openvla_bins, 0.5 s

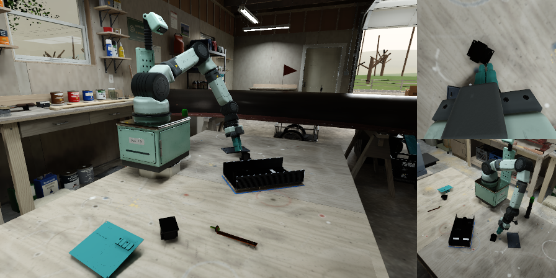R 161 53 1225, 22 97 -6, -81 14 -57, 6. Camera 418, 1 -97 -26

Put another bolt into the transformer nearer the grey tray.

129 148 133 128 128 128 1
